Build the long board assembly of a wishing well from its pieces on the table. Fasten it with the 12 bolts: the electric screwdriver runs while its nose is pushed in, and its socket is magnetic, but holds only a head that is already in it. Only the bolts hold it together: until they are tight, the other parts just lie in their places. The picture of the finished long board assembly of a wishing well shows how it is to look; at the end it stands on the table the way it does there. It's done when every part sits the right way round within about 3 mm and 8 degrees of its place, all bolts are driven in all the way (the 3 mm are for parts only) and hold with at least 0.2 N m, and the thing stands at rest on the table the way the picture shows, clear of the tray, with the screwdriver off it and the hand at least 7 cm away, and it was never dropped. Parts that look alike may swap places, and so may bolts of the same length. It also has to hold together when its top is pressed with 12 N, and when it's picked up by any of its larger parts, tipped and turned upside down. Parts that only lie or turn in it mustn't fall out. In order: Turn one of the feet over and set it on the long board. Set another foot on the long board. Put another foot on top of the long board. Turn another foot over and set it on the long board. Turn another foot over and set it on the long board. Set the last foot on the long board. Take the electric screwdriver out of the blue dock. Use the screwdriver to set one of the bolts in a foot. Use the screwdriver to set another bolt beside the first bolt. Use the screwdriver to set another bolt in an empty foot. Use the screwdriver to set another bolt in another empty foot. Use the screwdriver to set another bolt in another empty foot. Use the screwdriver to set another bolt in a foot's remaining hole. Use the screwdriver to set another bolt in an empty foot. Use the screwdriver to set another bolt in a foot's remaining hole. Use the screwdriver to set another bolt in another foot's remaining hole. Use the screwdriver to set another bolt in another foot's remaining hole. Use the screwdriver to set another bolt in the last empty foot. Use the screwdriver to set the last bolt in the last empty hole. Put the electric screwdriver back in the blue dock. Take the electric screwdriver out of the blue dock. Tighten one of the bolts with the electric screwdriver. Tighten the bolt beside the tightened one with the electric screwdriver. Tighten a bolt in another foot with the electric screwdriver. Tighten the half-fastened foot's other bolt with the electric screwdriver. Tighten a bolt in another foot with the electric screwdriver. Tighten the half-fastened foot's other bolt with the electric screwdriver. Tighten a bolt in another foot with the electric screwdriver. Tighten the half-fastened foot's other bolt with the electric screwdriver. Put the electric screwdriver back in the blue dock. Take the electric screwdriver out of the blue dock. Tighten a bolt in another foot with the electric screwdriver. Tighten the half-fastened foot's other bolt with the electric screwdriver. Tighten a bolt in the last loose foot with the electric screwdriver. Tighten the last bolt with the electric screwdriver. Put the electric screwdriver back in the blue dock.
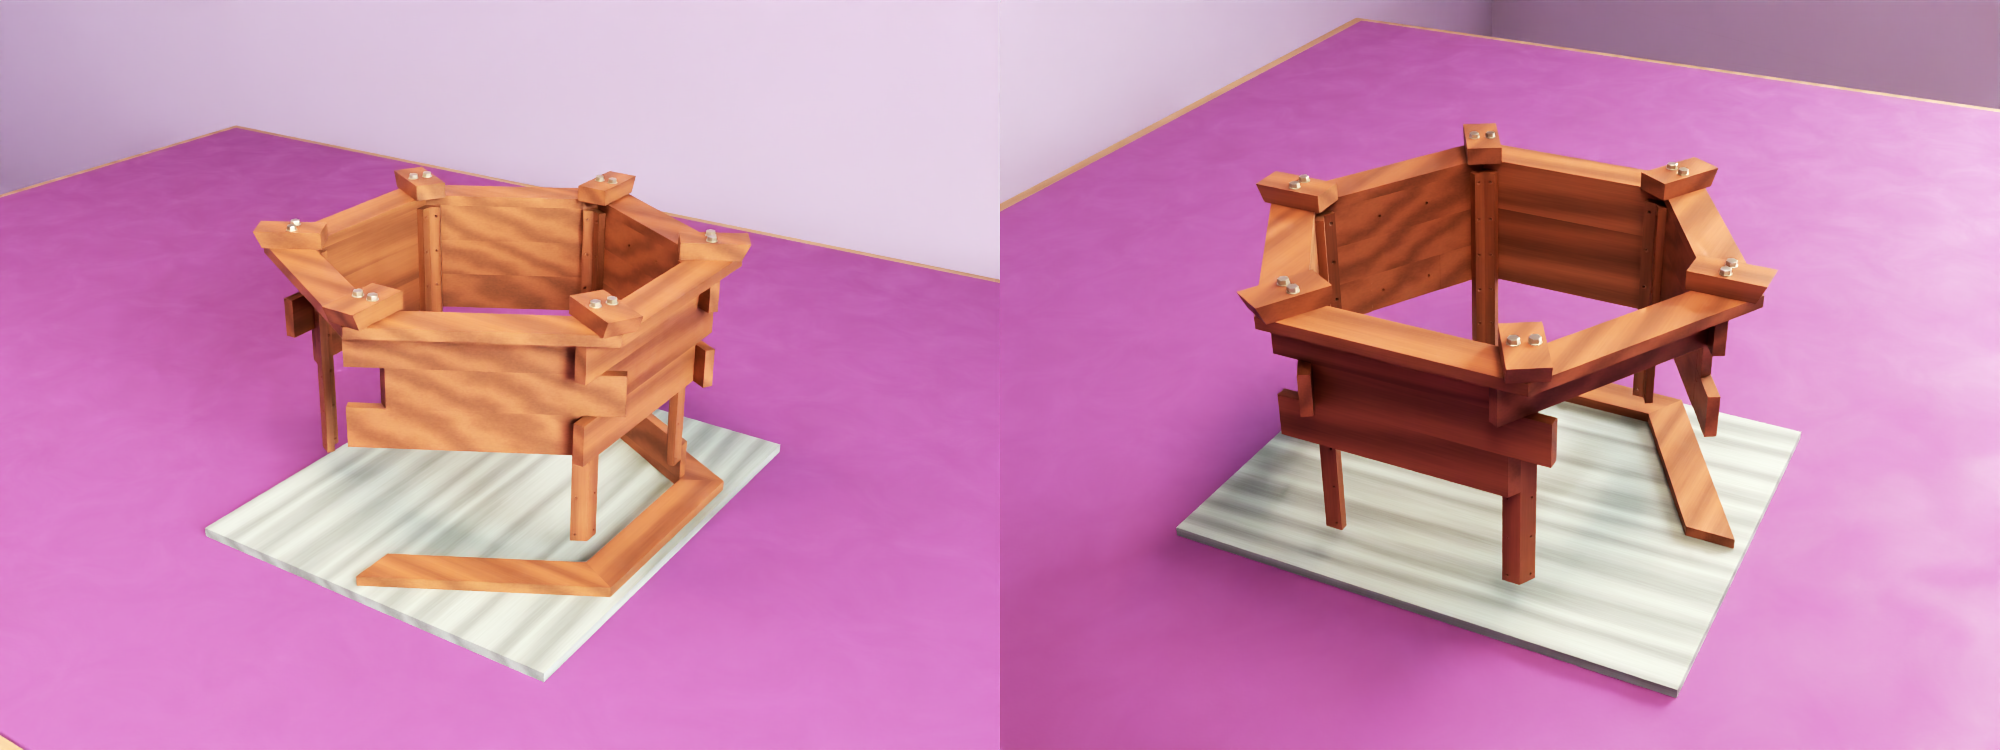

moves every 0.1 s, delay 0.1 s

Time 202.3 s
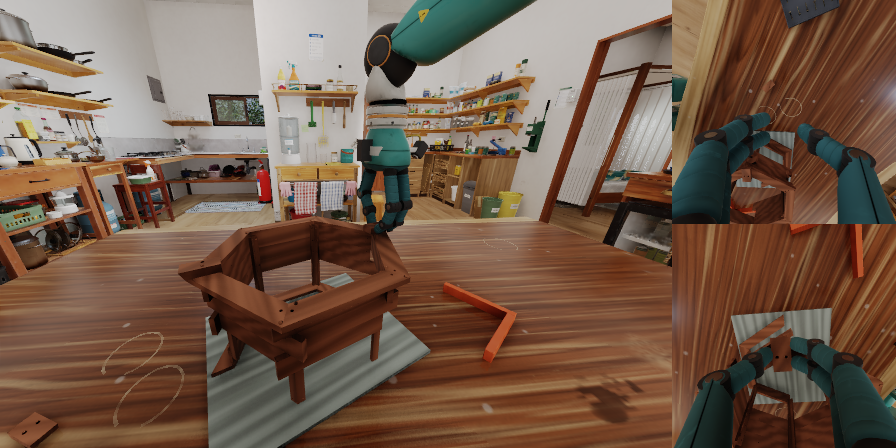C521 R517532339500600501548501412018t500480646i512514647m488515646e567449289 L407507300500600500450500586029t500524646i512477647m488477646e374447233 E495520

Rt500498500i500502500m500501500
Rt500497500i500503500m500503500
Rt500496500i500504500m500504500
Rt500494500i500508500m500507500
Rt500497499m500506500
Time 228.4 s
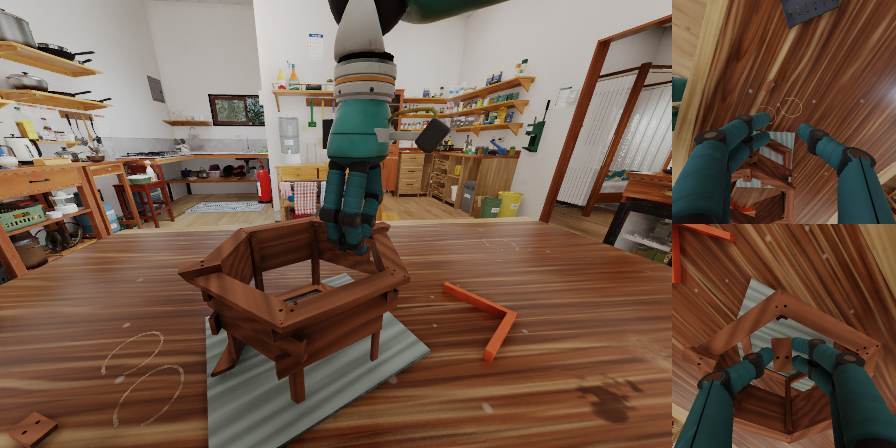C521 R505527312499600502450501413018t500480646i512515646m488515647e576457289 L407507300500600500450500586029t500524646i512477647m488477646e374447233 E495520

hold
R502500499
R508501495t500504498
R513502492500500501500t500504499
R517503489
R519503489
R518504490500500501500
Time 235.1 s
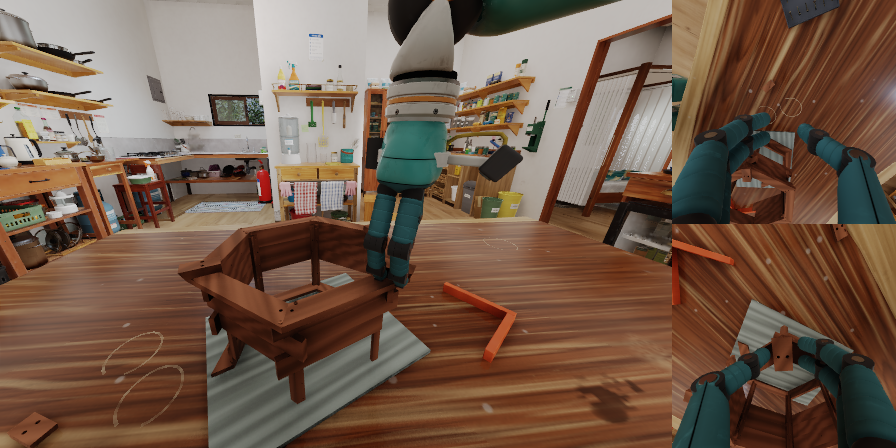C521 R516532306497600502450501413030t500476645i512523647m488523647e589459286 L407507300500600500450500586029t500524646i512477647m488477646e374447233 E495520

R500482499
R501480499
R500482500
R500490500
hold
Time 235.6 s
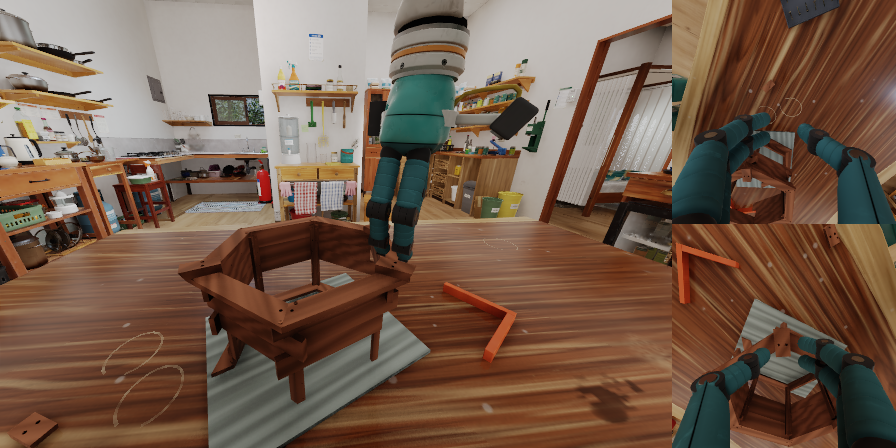C521 R516523305497600502450501413030t500476645i512523647m488523647e590455285 L407507300500600500450500586029t500524646i512477647m488477646e374447233 E495520

hold
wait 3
B498498500
B494493500
B490487500
B486481500
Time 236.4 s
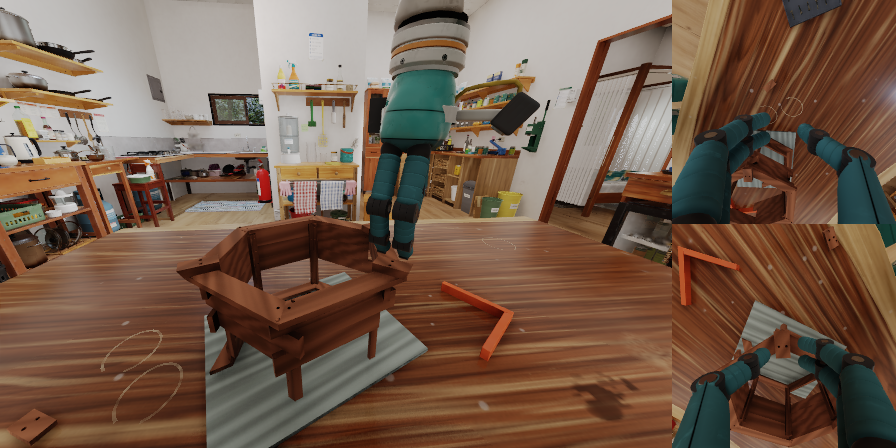C521 R516523305498600502450501413030t500476645i512523647m488523647e589455285 L407507300500600500450500586029t500524646i512477647m488477646e373447233 E495520

B482476500
B479472500
B476469500
B474467500
B473465500
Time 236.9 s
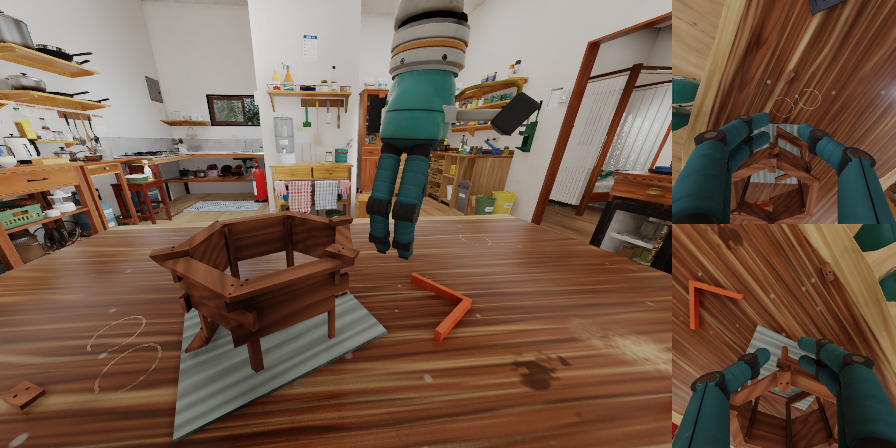C521 R516523305497600502450501413030t500476645i512523647m488523647e588455286 L407507300500600500450500586029t500524646i512477647m488477646e372447234 E495520

B473464500
B473465500
B473466500
B475467500
B477470500
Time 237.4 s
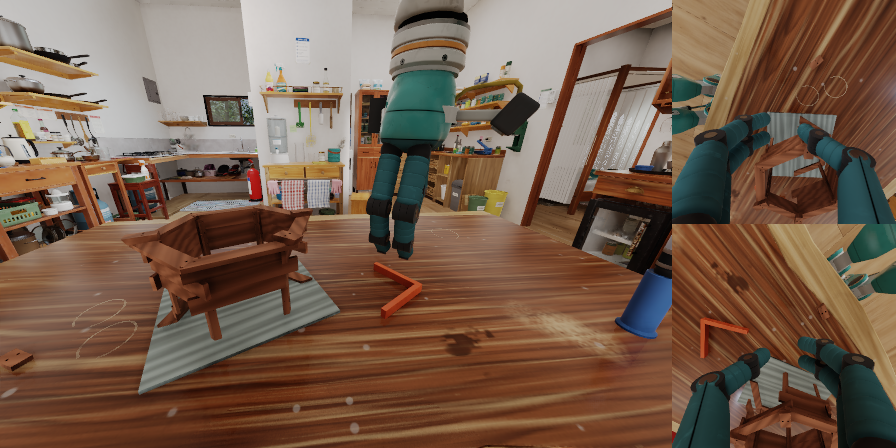C521 R516523305497600502450501413030t500476645i512523647m488523647e588455286 L407507300500600500450500586029t500524646i512477647m488477646e372447234 E495520

B480474500
B483478500
B487482500
B491488500
R499500501 B495494500
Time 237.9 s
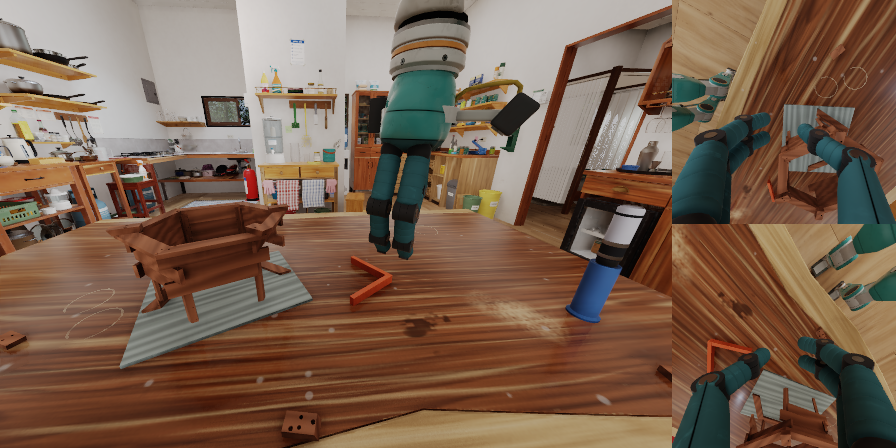C521 R516523305497600502450501413030t500476645i512523647m488523647e589455286 L407507300500600500450500586029t500524646i512477647m488477646e373447233 E495520

hold
hold
hold
hold
hold
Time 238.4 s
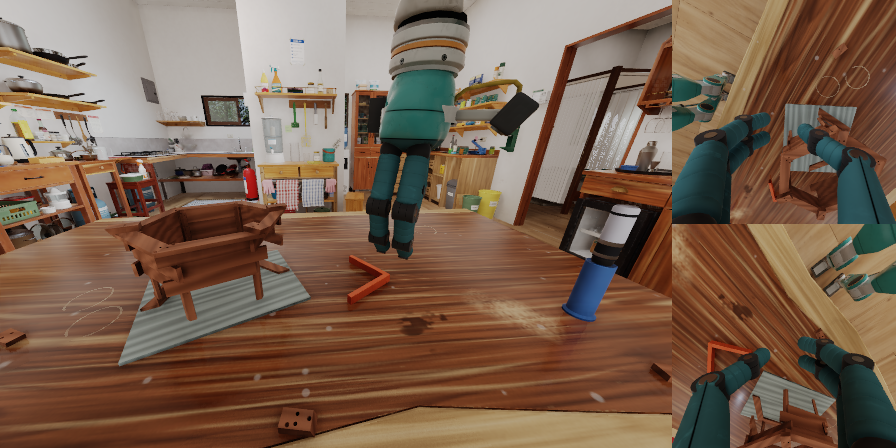C521 R516523305497600502450501413030t500476645i512523647m488523647e590455285 L407507300500600500450500586029t500524646i512477647m488477646e374447233 E495520

hold
hold
hold
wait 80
R497500498500499500500
R491501495500498500500
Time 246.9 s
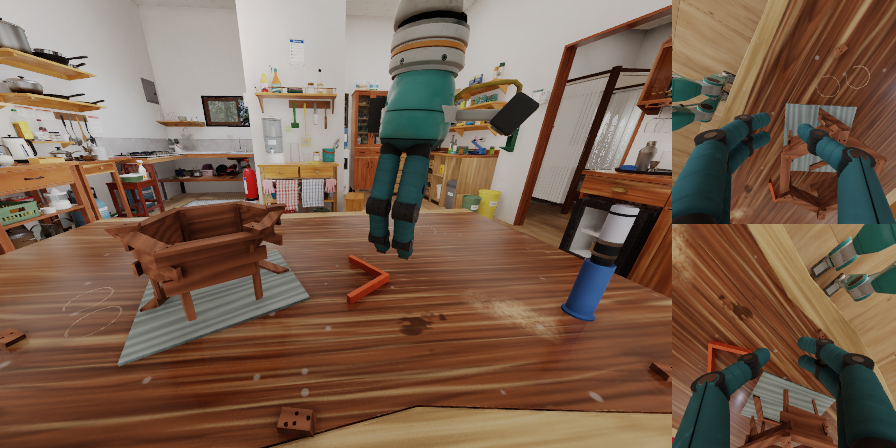C521 R516523305497600502450501413030t500476645i512523647m488523647e590455285 L407507300500600500450500586029t500524646i512477647m488477646e374447233 E495520

R484509492500495500500
R478524489500491499500
R474537486499488499500t500496501i500504500m500504500
R472542485499487499500
R471542485500487500500t500496500
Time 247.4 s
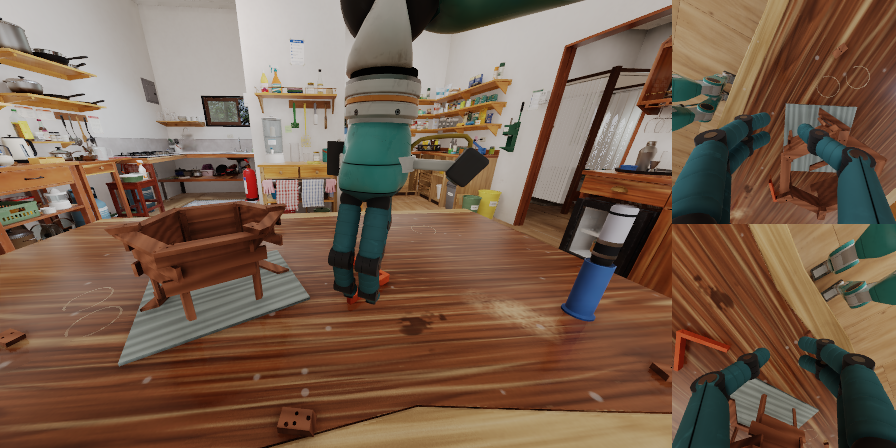C521 R506535299498600501464500407033t500475646i512525647m488525647e581460289 L407507300500600500450500586029t500524646i512477647m488477646e374447233 E495520

R471541485500487500500
R472538486500487499500
R475534488500489499500
R481531490500490500500
R488528493500492500500
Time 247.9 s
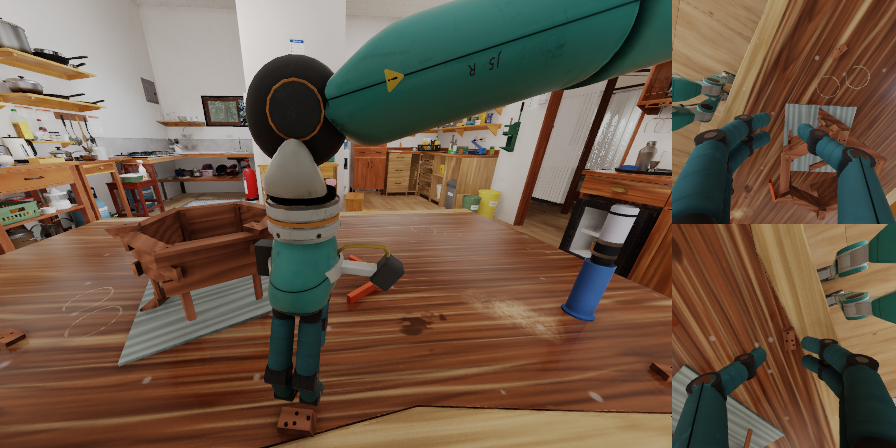C521 R491556292500600500486500401039t500472645i512527647m488527647e564474292 L407507300500600500450500586029t500524646i512477647m488477646e374447233 E495520

R493523495500495500500
R496518498
R498512499
hold
hold
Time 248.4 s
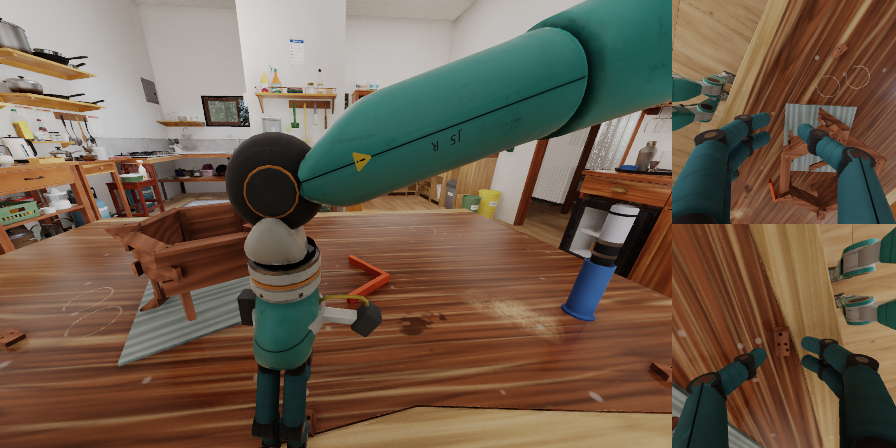C521 R488566290500600500493500400039t500472645i512527647m488527647e558481291 L407507300500600500450500586029t500524646i512477647m488477646e374447233 E495520

hold
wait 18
R500502500i500499500m500499500e499498500
R500508501t500504499i500496499m500495499
R499512501500499500500t500509498i500492498m500492498
R499515501t500514496i500489497m500489497
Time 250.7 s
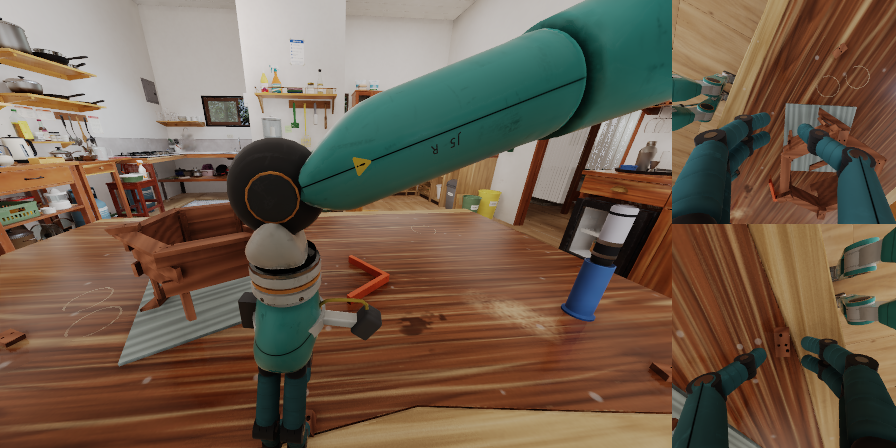C521 R488567290500600500493500400037t500472645i512526647m488526647e558482291 L407507300500600500450500586029t500524646i512477647m488477646e374447233 E495520

R499516502t500512497i500491498m500491498
R500515500t500496502i500503501m500503501
R501512500i500506502
R501509500
R500506500
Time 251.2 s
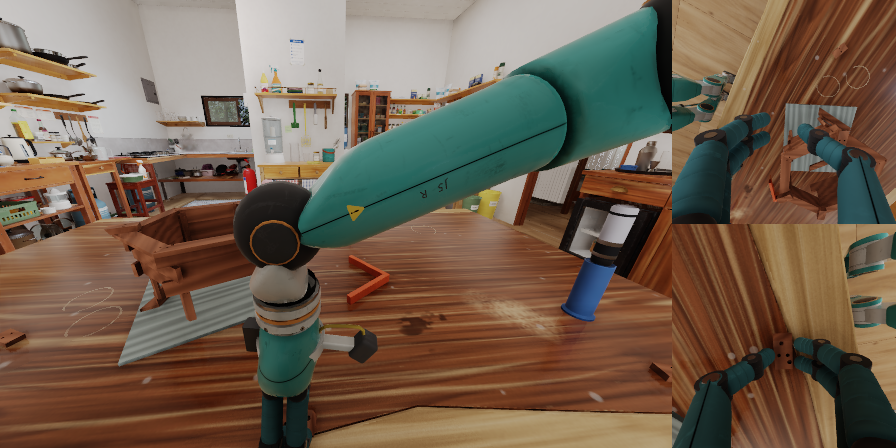C521 R488575291500600500493500400024t500479645i512520646m488520646e556487290 L407507300500600500450500586029t500524646i512477647m488477646e374447233 E495520

hold
hold
Rt500504500i500496500m500496500
hold
hold
Rt500505500i500496500m500496500
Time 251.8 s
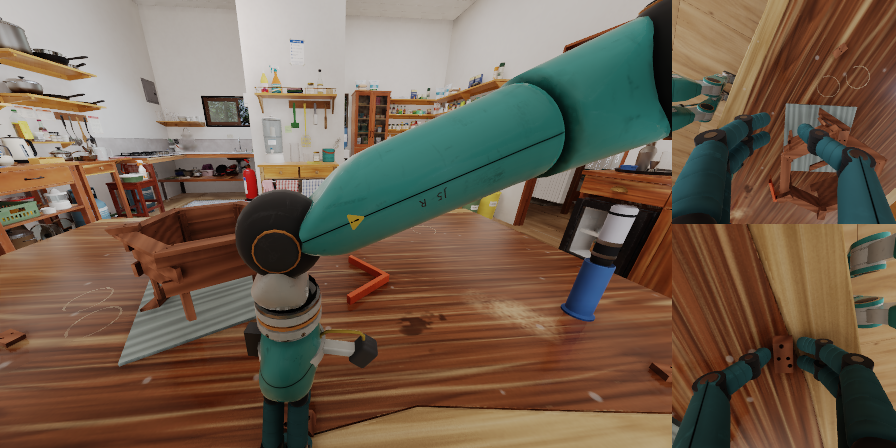C521 R488576291500600500493500400028t500477645i512522646m488522646e556487290 L407507300500600500450500586029t500524646i512477647m488477646e374447233 E495520

Rt500505500i500496500m500496500
Ri500496500
Rt500506499i500496500m500496500
Ri500496500m500496500
Rt500501499i500501500m500499500
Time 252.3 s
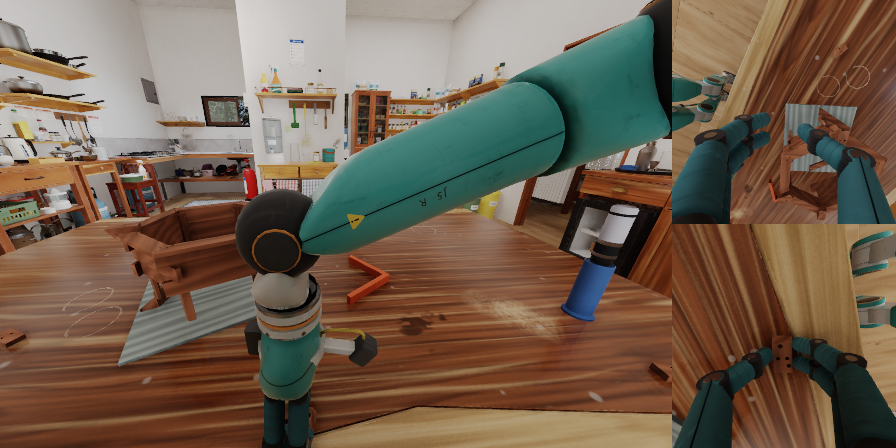C521 R488576291500600501493501400020t500479646i512516646m488516646e556487290 L407507300500600500450500586029t500524646i512477647m488477646e374447233 E495520

Rt500506498i500498499m500498499
Rt500511496i500494498m500495498
Rt500515495i500491497m500492497
R500502499
Rm500492497
Ri500491497
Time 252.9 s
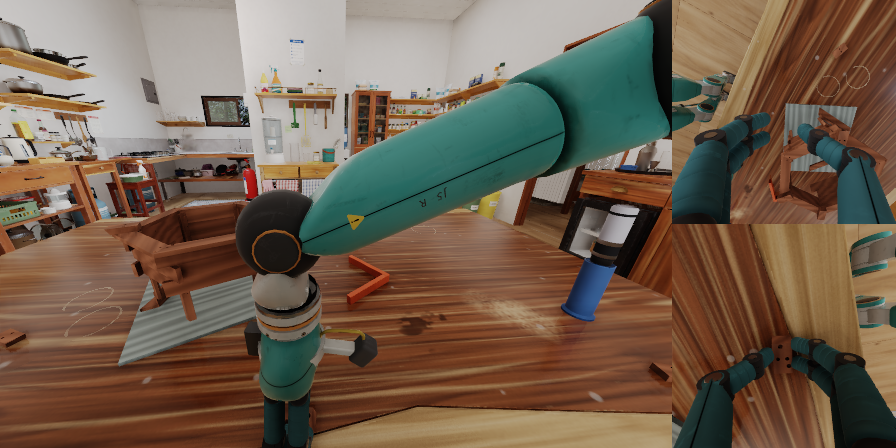C521 R488576291500600501493501400017t500481645i512515646m488515646e556487290 L407507300500600500450500586029t500524646i512477647m488477646e374447233 E495520

Rm500491497
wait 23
Rt500512496
hold
hold
hold
hold
hold
hold
hold
hold
hold
hold
hold
hold
hold
hold
hold
hold
hold
hold
hold
hold
Rm500491496
hold
hold
Rm500491497
hold
hold
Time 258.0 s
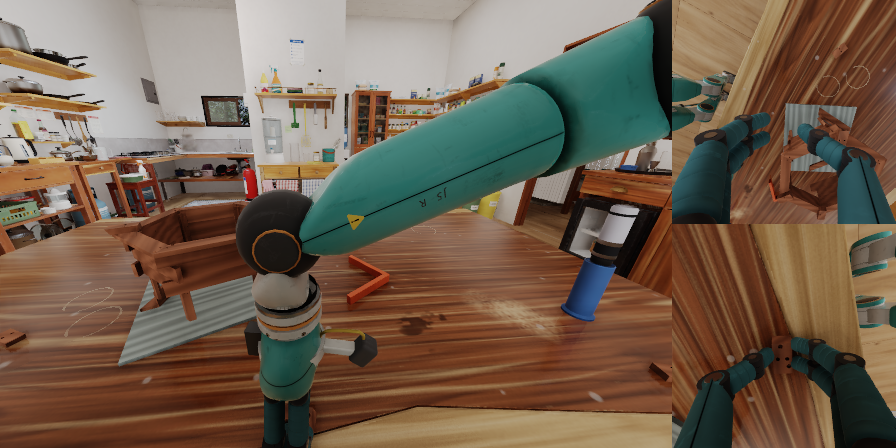C521 R488576291500600501493501400017t500481645i512515646m488514646e556487290 L407507300500600500450500586029t500524646i512477647m488477646e374447233 E495520

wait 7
Ri500490496
hold
hold
hold
Ri500491497
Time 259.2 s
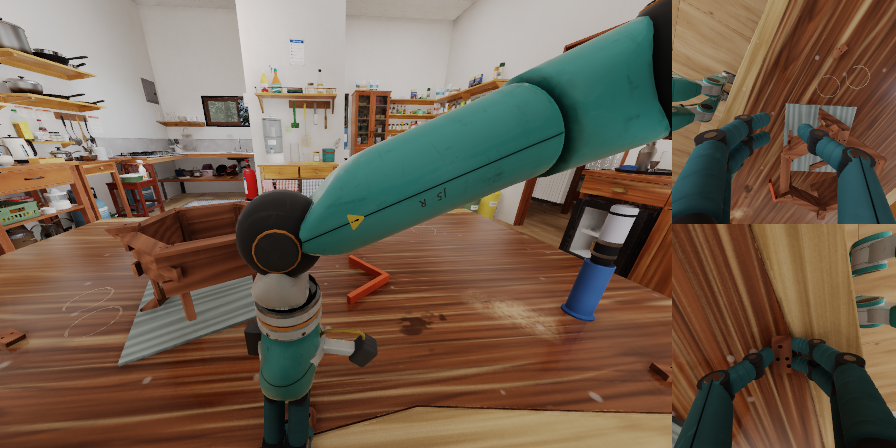C521 R488576291500600501493501400017t500481645i512515646m488515646e556487290 L407507300500600500450500586029t500524646i512477647m488477646e374447233 E495520

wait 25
Ri500490496
hold
hold
hold
hold
hold
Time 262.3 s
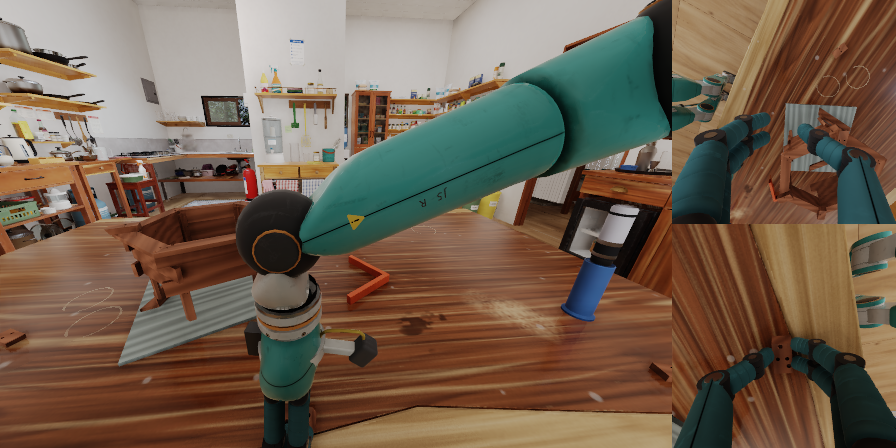C521 R488576291500600501493501400017t500481645i512515646m488514646e556487290 L407507300500600500450500586029t500524646i512477647m488477646e374447233 E495520

hold
Rt500511496
hold
hold
hold
hold
hold
hold
hold
hold
hold
hold
hold
hold
hold
Rm500490496
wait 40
R500500499 L502501500500501500500t500505500i500495500m500495501
R501494499499502499500 L509504499500504500500m500495501
R502488500499505498500 L516507498500508501500m500495500
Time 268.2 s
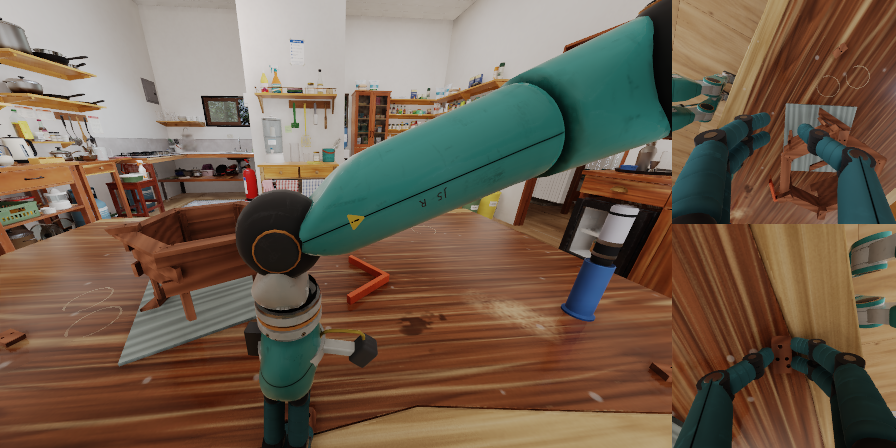C521 R488576291500600500493500400017t500481645i512514646m488514646e556487290 L407507300500600500450500587031t500524646i512476647m488477647e374447233 E495520

R502487501499511495500 L518508498499517501500
R502490501498517492500 L517508499499524502500
R502491501497520490500 L516508499499527502500
R502492501497521490500 L517508499500528503500
R504493501496522490500 L518508499500528503500
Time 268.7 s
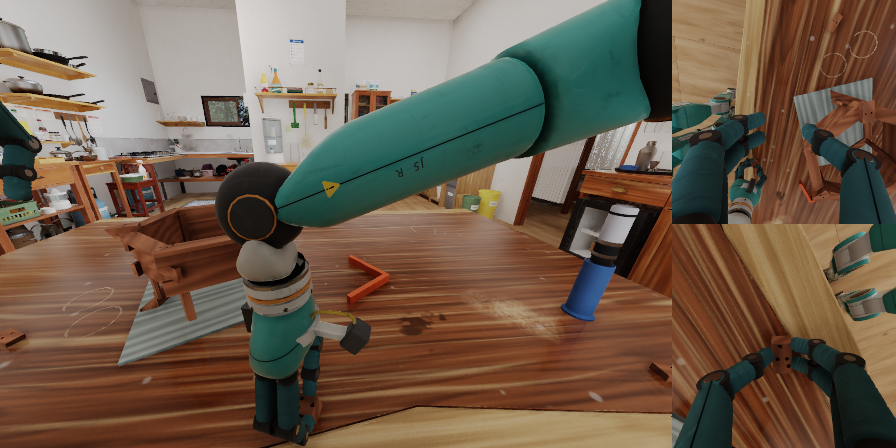C521 R489570291511599496470500405017t500481645i512514646m488514646e552484290 L416511299497600499482500598040t500529646i512472647m488472647e376449237 E495520

R505493502495522490500 L519508499500529503500
R506494503494521491500 L519508499501529503500
R507495502493521492500 L519508498501528503500e507499510
R508496502493522492500 L519509498501528504500
R509497503492522493500 L519509498502528504500
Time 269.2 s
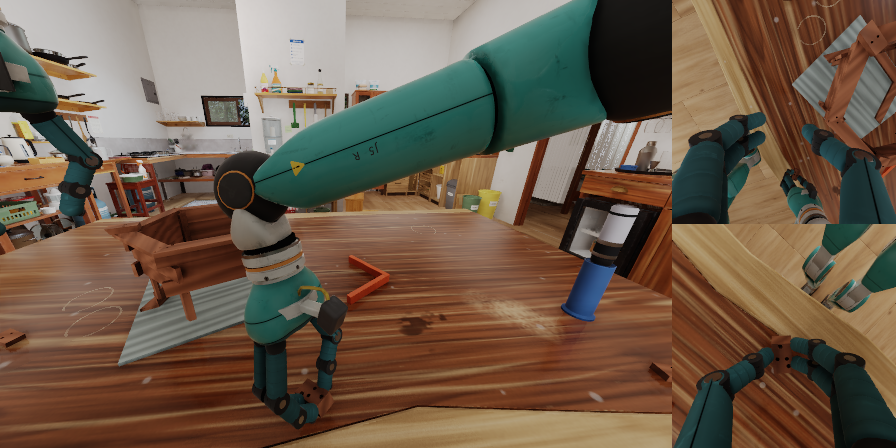C521 R492566292523595479434500425017t500481645i512514646m488514646e548485290 L426515299492600503535500593040t500529646i512472647m488472647e379450243 E495520

R509497503492522493500 L520509499503528504500
R509498502491522494500 L520510499503528504500
R509499502491521495500 L520510498504528503500
R510500503490521496500 L521509498505528503500
R510501502490522496500 L521510497505528503500
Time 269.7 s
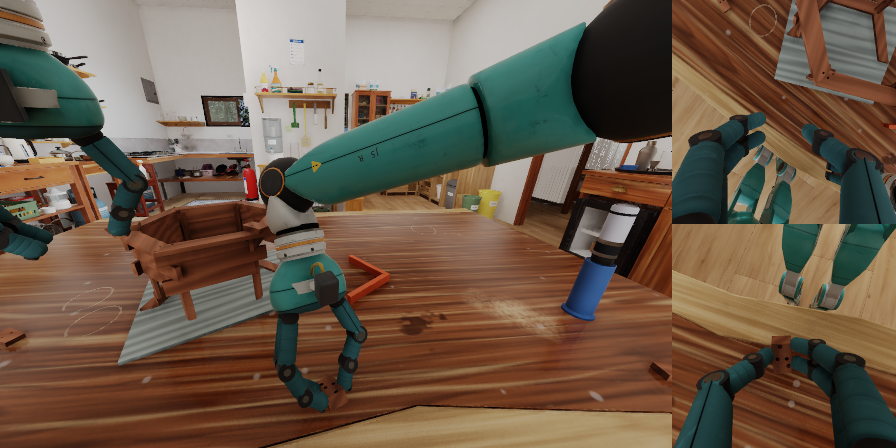C521 R497564292521587456410500457017t500481645i512514646m488514646e549488289 L436520298489598514578500562040t500529646i512472647m488472647e382452248 E495520

R510501503490522497500 L521512497506528503500e504503505
R511500503489522498500 L521513497507527502500
R511500503489522500500 L521513498507527501500
R511502502489522500500 L521515497508528500500
R511501502490522501500 L521515497509527500500
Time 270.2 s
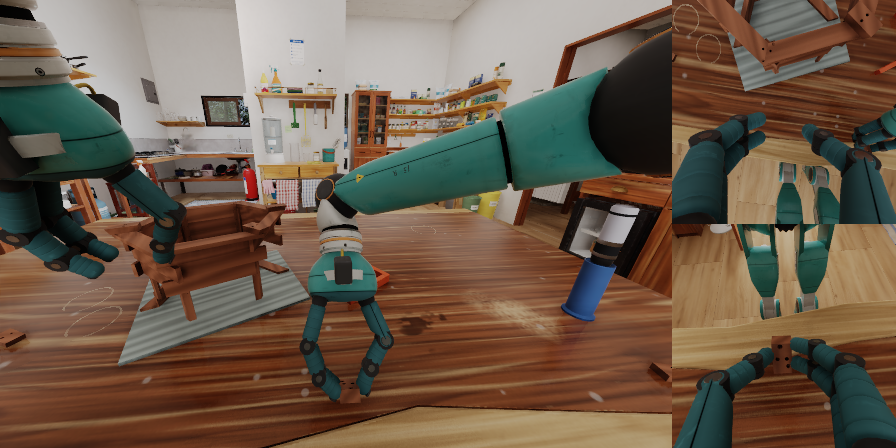C521 R502564293501575434400500498017t500481645i512514646m488514646e556494289 L448527298496595530599500515040t500529646i512472647m488472647e384455251 E495520

R510500502490521502500 L521514497509526499500
R511501502490521503500 L522515496510527498500
R512501501490522504500 L522516496510527496500e494513496
R512501501490522504500 L523516497510526495500
R511500501490521505500 L524515499511525494500
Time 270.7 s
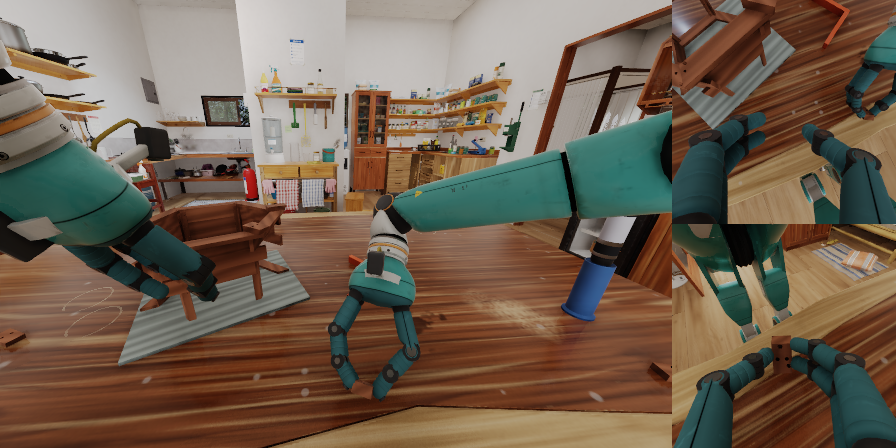C521 R507564294469561427408499538017t500481645i512514646m488514646e572500286 L461535296517588544593500464040t500529646i512472647m488472647e382462250 E495520

R512500501491522506500 L526516499511526492500
R512501500491522507500 L526518498511525490500
R512502500492522508500 L526520496511525489500
R511502499493522508500 L526520496511524487500
R510501499493522508500 L527520498510523486500e500532495
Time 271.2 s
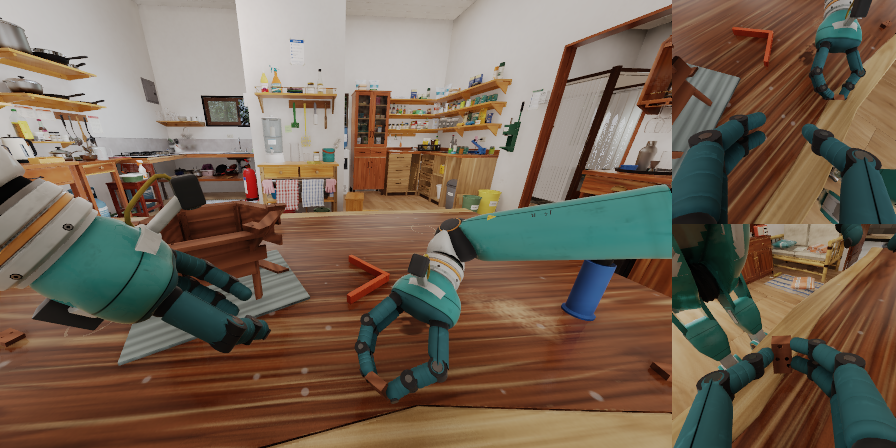C521 R513564295435544438430500572017t500481645i512514646m488514646e591506278 L475543295551573545566500425040t500529646i512472647m488472647e379474248 E495520

R510503500494522509500 L529521498509522484500e505537498
R510504500495521510500 L529522499508520482500
R509506499496520510500 L530524499507519480500
R508505500497520509500 L530522500507517479500e528523522
R506506499497517508500 L526521500505514479500
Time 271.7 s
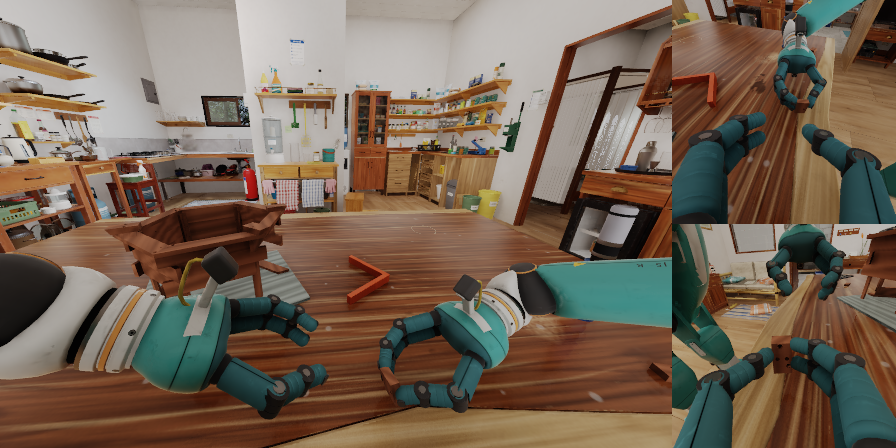C521 R517566296410525466464500593017t500481645i512514646m488514646e608514263 L492555294585545527531500405040t500529646i512472647m488472647e384490251 E495520

R504507499498515507500 L522521500504512481500
R503506500499512506500 L516520499502509484500
R503508500500508504500 L510519499501506487500e525527505
R502510499500504502500 L505518499501503493500
R501510499 L503514500e511510502
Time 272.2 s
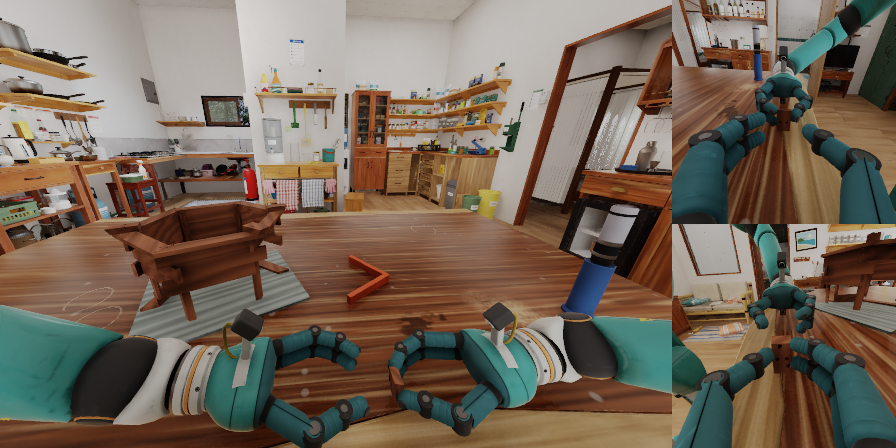C521 R520569296402513489489500599017t500481645i512514646m488514646e613521251 L503565294599514510511500401040t500529646i512472647m488472647e400505259 E495520

hold
R500502500 L500502500
hold
hold
hold
hold
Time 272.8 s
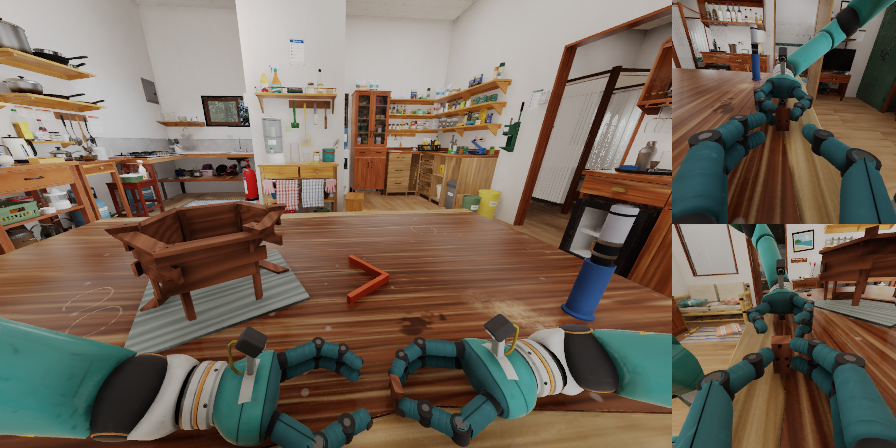C521 R520572296401513490490500599017t500481645i512514646m488514646e612522250 L504569293599512510510500401040t500529646i512472647m488472647e403507259 E495520

hold
hold
hold
hold
Ri500491497
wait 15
R500501500t500509497i500492497m500492497
R500503500t500507498i500494498m500494498
R500504500t500506498i500495498m500495498
R500504499t500505499i500496499m500496499
R500504499i500497499m500497499
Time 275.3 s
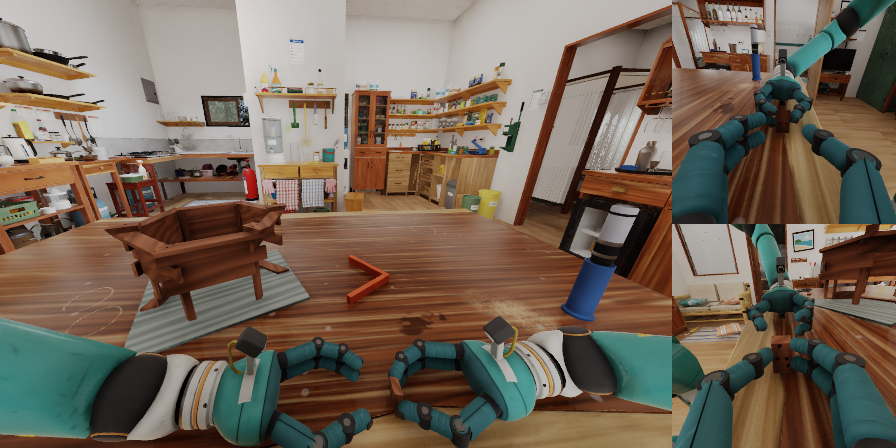C521 R520573296401513490490500599017t500480646i512514646m488514646e612523250 L504569293599512510510500401040t500529646i512472647m488472647e403507259 E495520

R500504500t500505499
R500503501t500505499i500498499m500498499
R500500500
hold
R500499500
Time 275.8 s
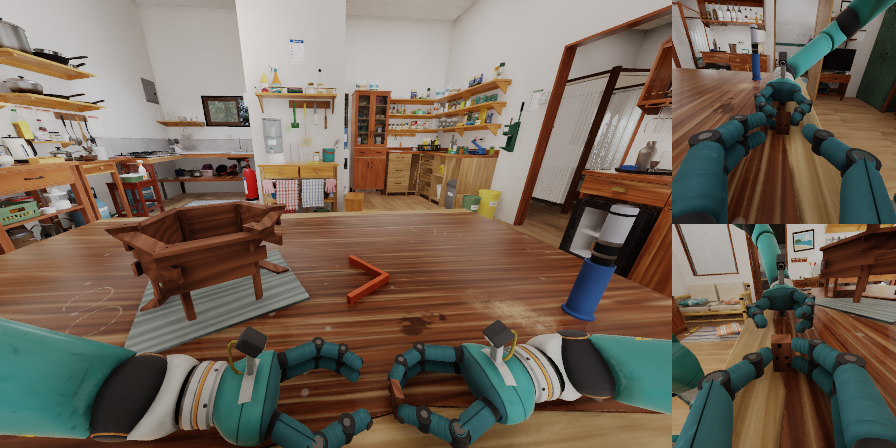C521 R520574296401513490490500599018t500480646i512515646m488515646e611524250 L504569293599512510510500401040t500529646i512472647m488472647e403507259 E495520

Rt500504498
hold
hold
Rt500503499m500498499
Rt500501500i500499500m500499500
